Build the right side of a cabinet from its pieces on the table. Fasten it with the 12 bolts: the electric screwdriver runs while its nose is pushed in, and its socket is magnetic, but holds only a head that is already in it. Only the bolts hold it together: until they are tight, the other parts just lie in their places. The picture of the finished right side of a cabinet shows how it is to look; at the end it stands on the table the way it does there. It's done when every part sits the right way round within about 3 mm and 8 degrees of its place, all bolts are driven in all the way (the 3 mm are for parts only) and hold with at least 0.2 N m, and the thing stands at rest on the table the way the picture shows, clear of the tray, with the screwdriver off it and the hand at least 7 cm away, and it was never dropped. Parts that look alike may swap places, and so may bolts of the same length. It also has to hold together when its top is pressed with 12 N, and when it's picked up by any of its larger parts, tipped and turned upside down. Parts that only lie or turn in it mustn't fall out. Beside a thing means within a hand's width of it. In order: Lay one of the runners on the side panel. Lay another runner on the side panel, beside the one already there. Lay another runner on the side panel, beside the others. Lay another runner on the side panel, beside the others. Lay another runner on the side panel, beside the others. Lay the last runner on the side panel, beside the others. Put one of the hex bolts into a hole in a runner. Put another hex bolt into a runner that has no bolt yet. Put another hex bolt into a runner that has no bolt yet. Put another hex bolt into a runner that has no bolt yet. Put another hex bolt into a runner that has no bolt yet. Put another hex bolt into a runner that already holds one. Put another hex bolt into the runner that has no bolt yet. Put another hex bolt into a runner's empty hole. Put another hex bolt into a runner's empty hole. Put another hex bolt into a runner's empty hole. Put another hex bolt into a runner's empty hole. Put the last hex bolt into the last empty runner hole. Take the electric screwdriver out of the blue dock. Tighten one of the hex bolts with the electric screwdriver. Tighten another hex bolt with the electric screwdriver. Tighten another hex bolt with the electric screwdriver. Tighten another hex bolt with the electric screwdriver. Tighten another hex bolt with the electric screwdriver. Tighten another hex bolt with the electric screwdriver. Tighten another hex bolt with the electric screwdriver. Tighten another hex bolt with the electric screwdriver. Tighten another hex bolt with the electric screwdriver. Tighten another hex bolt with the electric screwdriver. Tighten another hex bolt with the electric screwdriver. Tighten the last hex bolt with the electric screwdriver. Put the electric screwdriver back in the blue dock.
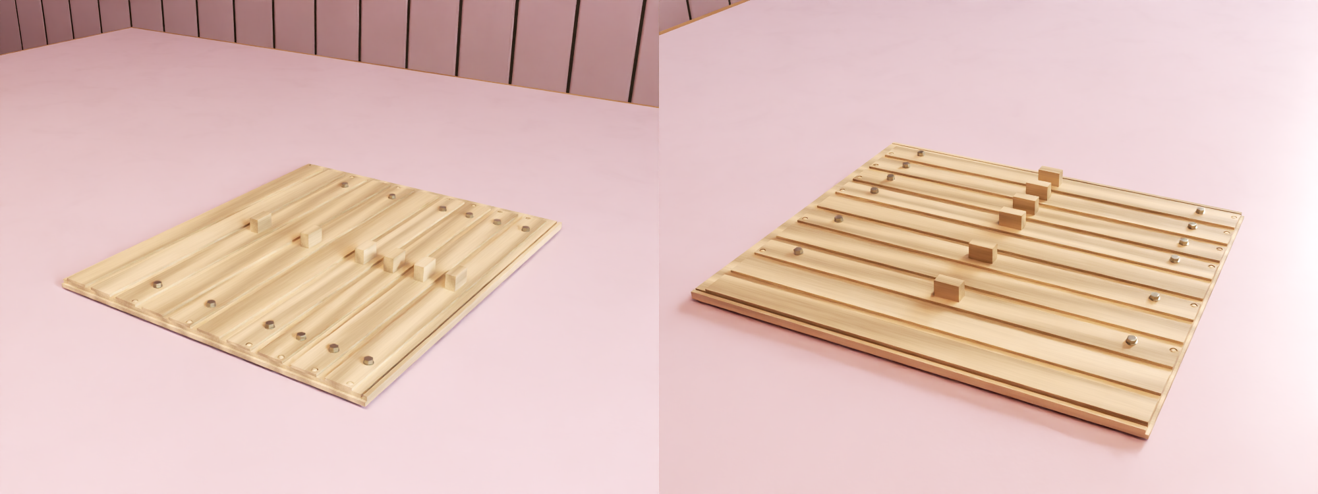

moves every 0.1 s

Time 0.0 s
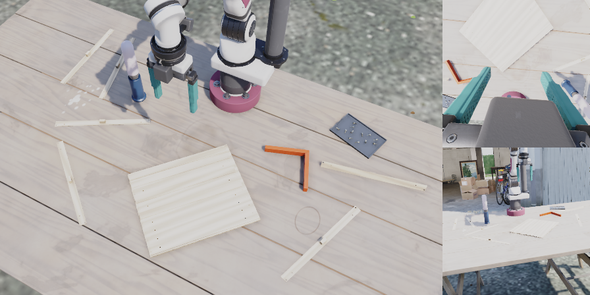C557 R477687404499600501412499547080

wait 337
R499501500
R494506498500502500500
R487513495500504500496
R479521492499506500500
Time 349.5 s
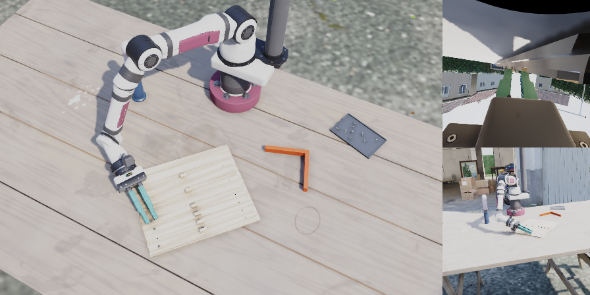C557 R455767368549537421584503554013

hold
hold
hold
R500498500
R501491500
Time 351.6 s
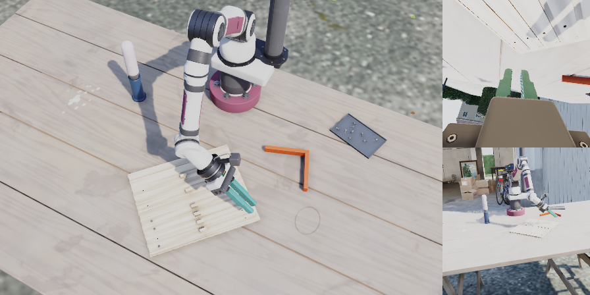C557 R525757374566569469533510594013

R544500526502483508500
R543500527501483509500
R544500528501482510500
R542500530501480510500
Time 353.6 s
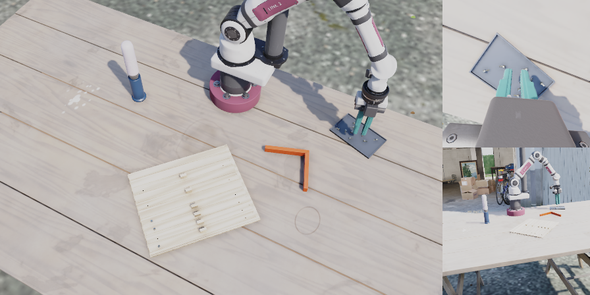C557 R607762439499599490402501518013

R514514516496490502500
R507515509498494501500
R502514504
hold
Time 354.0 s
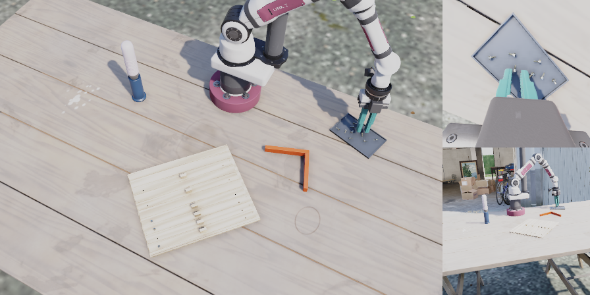C557 R611768444498599486400499508013

R500502500
hold
hold
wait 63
R501501500
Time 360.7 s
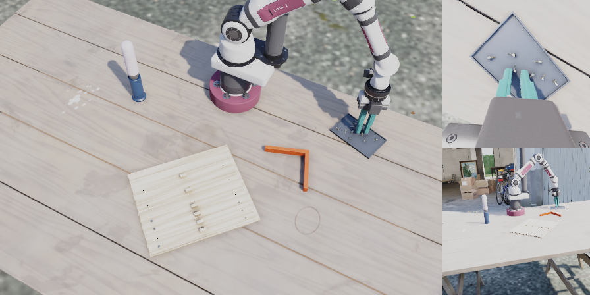C557 R611769444499599486400500508013

R501503501499501500500
R501505501
R501506500
R501505500
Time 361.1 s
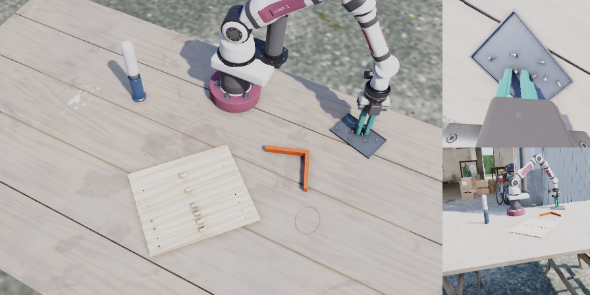C557 R612771444498599485400500509013

hold
R500501500500500500487
hold
hold
hold
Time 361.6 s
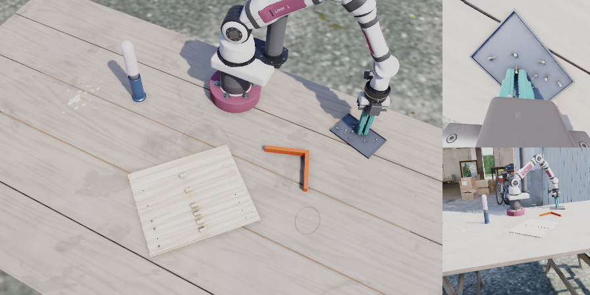C557 R612771444498599485400500509006

hold
hold
hold
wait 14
R500495500
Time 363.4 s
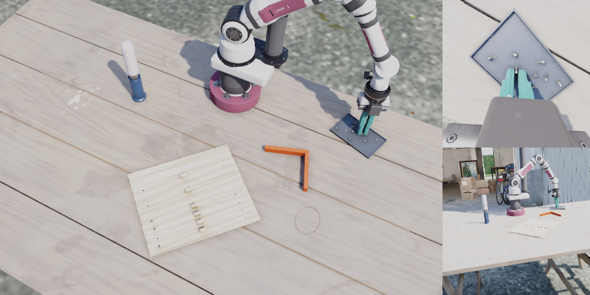C557 R612771444498599485400500509006

R499488499
R495483493500499501500
R491482485499497503500
R484485476497495505500
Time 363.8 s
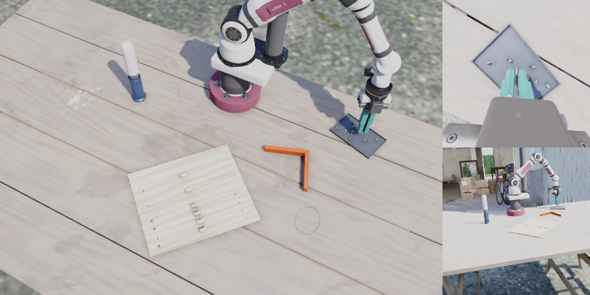C557 R610764441497599485400498507006

R477488467496494507500
R471491463496493509500
R467493462496492510500
R465496464496492511500
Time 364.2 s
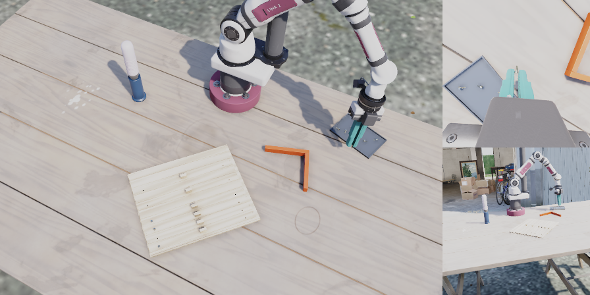C557 R596760423487597479401485495006

R463497466497492511500
R461498468498492511500
R460498469498492512500
R459498471499492513500
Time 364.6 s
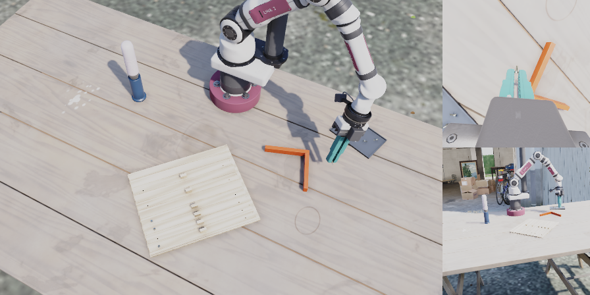C557 R579759410474593474406469483006

R457499472500492513500
R456499475501492513500
R456499477503493513500
R454499478504493514500
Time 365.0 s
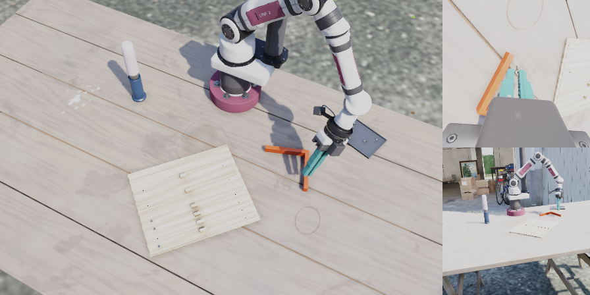C557 R559759399460588475416454472006

R454499479504493514500
R454499481505493514500
R453498482507493514500
R453497483509494514500
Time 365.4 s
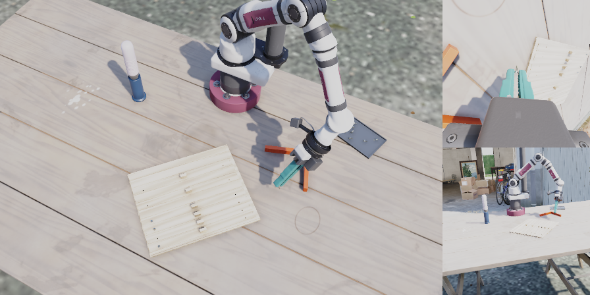C557 R539758390446581478430442458006

R454497484509494514500
R452498485510494514500
R450499486512494514500
R449499487513495513500
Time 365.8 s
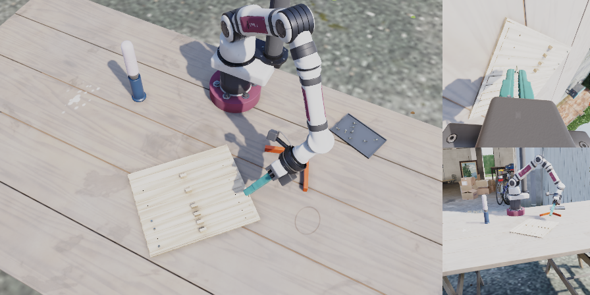C557 R517757384433573487446439442006

R451498487514495513500
R452498488516496512500
R452499490517496511500
R451499492517497511500
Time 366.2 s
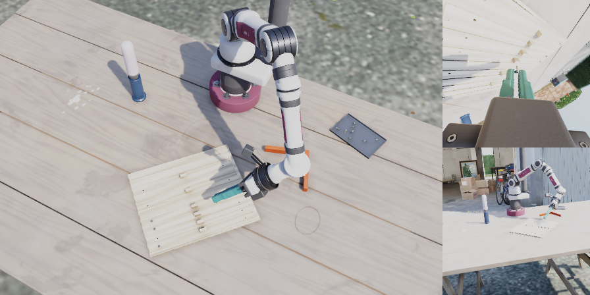C557 R496756379422562500459448425006

R450499494518497510500
R450498496519498508500
R452498497519498507500
R453500500519499506500
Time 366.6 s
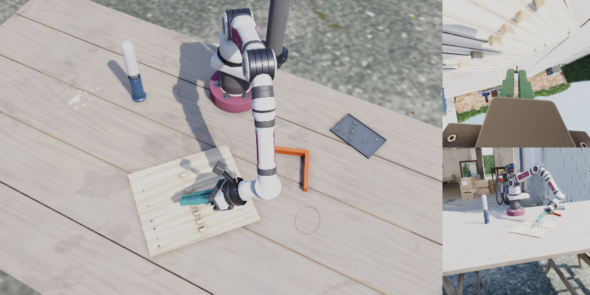C557 R474756377416551515465468412006

R452501503520500506500
R454504504520500505500
R457508503519500503500
R467513503515500502500
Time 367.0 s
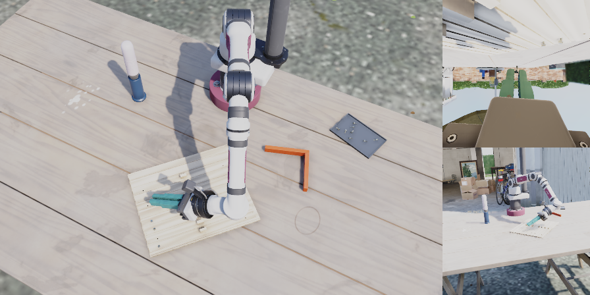C557 R455758379414540530464493407006

R479517504509500501500
R489516503505500501500
R496512501
R500509500
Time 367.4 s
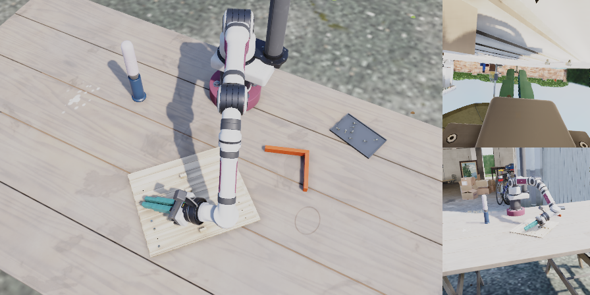C557 R451763380413537533464499407006

R500507501
hold
R500501500
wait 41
R501501500500500501500
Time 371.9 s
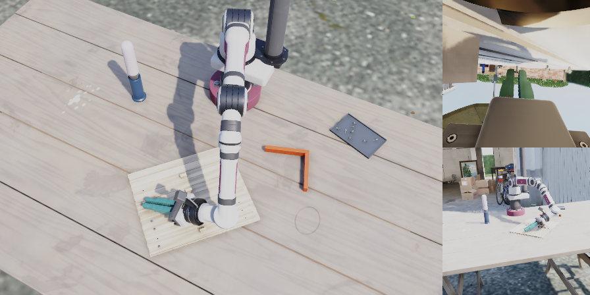C557 R451765380413537533464499407006

hold
R500501500
R500502500
hold
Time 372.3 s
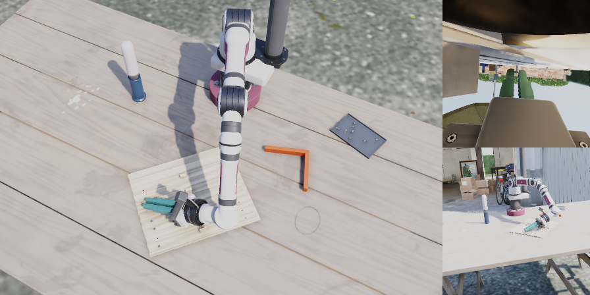C557 R451766380413537533464498407006

R500502501
hold
R500501500
hold
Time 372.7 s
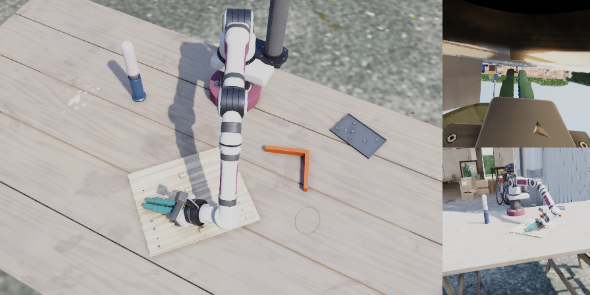C557 R451767380413537533464498407006

hold
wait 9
R500501500
hold
R500501500
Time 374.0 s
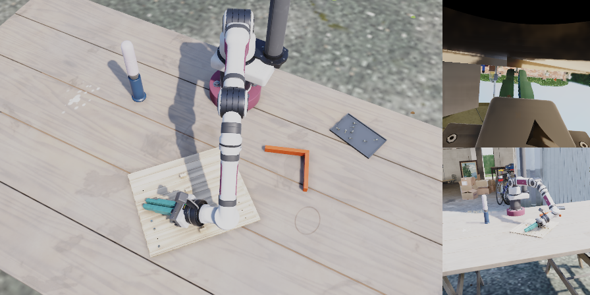C557 R451767380413536533464498407006

R500501500
R500501500500500500514
R500501500500500500507
hold
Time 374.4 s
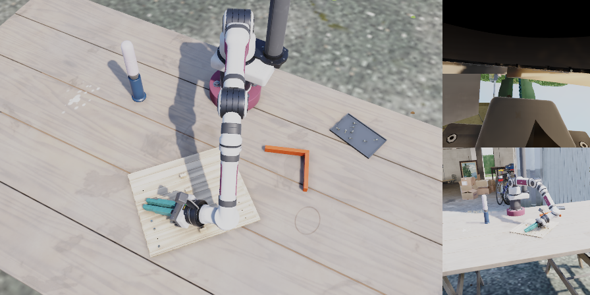C557 R451767380413536533464498407013

hold
hold
hold
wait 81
R500499500
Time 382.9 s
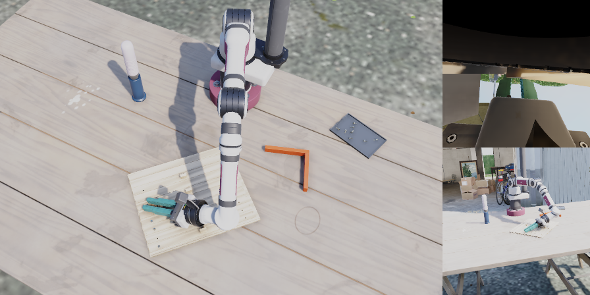C557 R451767380413536533464498407013

R501493500
R502486500500499500500
R509482498498498499500
R519481495495497497500
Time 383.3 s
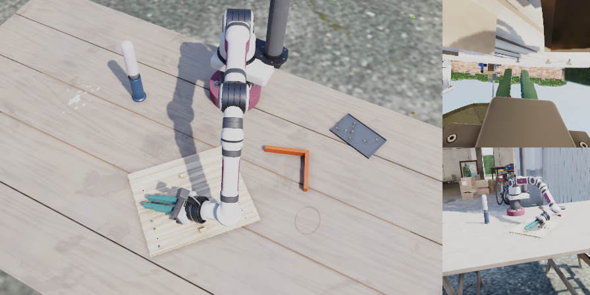C557 R452763380413537531465498406013

R531485493493496494500
R541490491491495492500
R547495491490494491500
R550499492490494491500
